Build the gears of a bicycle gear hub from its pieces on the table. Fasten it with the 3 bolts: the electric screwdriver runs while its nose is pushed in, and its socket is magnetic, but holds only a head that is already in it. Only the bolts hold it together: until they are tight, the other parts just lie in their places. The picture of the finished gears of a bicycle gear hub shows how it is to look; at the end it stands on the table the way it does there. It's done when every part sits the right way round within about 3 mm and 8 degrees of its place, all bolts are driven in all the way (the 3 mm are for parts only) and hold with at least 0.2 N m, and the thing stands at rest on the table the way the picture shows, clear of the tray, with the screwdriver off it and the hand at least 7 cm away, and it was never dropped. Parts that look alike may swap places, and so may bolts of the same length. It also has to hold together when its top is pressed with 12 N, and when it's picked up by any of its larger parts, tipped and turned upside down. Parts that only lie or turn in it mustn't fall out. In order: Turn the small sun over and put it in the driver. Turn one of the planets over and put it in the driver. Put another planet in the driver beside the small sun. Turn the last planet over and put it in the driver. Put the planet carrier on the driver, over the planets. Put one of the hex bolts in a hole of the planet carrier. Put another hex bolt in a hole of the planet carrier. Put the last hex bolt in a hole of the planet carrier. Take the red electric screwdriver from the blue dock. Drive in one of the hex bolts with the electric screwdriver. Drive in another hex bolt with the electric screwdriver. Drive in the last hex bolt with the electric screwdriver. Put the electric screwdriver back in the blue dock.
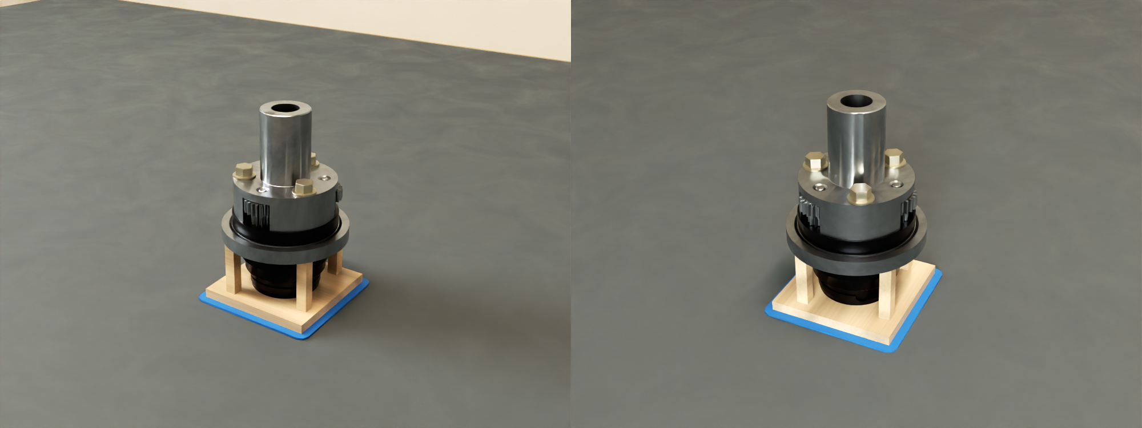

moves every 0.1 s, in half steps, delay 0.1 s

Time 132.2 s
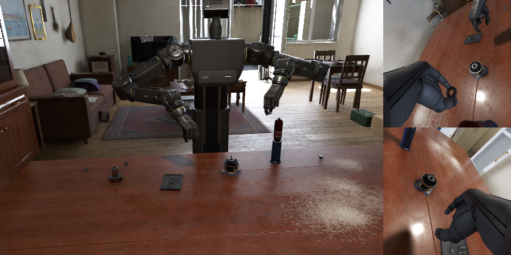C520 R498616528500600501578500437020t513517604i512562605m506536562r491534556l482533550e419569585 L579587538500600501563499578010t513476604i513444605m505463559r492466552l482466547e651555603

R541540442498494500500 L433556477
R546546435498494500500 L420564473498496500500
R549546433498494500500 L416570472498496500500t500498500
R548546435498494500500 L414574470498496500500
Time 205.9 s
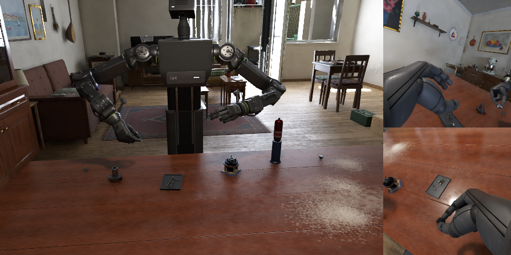C520 R444611529562561548520548414002t513528604i514548605m505537555r492535550l482534545e371562590 L520588526408540499515537592030t513482604i520440606m505439606r492466556l482467550e601582611

R582476490533532482500 L472520491506490548500
R582478492533532482500 L474518492505490544500
R582476494533532482500 L477518494504490538500
R582476494532532482500e529520469 L483514497503492530500
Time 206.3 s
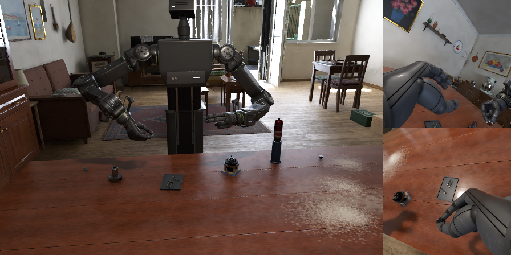C520 R458607527576545546511562422002t513528604i514548605m505537555r492535550l482534545e376567585 L515591524401515495501536593030t513482604i520440606m505439606r492466556l482467550e588596616

R580474495532532482500 L488510498502494522500
R582474492532532482500
R582474494533532482500 L496502501501498506500
R582472494533532482500 L498500502
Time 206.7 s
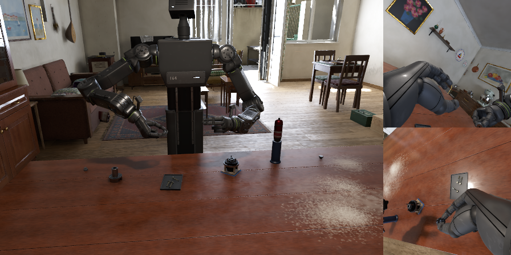C520 R471602525587529539504575433002t513528604i514548605m505537555r492535550l482534545e380570580 L513592523400501491492535594030t513482604i520440606m505439606r492466556l482467550e579602618

R583472496533532482500
R582470494533532482500
R582468494533530482500
R576470495530528483500
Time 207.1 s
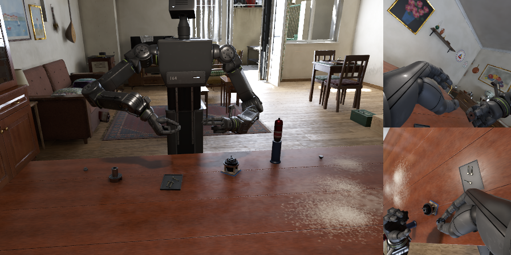C520 R485598523595514526502586448002t513528604i514548605m505537555r492535550l482534545e387574576 L512592523400500491491534594030t513482604i520440606m505439606r492466556l482467550e578603619

R566474497528526485500
R551482500522520488500
R536486500515516491500
R520492501t501505499 L500498502
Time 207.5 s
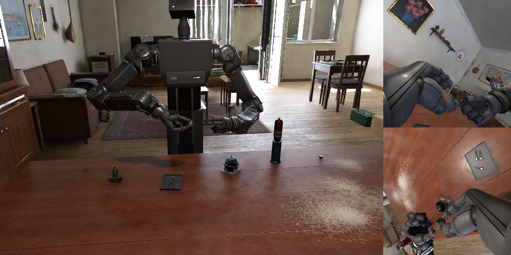C520 R496593522599503514503593463002t513528604i514548605m505537555r492535550l482534545e393578572 L513592523400500491491534594030t513482604i520440606m505439606r492466556l482467550e578603619

R511494502504506497500
R502498502502502500500
hold
hold
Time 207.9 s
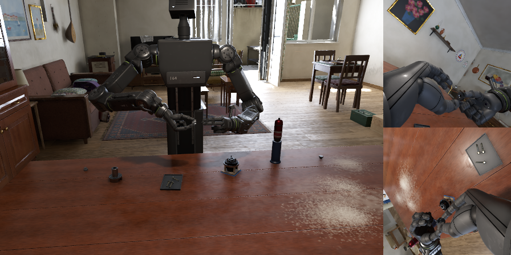C520 R499592521600500509503594466002t513528604i514548605m505537555r492535550l482534545e395579571 L513592523400500491491534594030t513482604i520440606m505439606r492466556l482467550e578603619

R500498502
Ri500496499
hold
hold
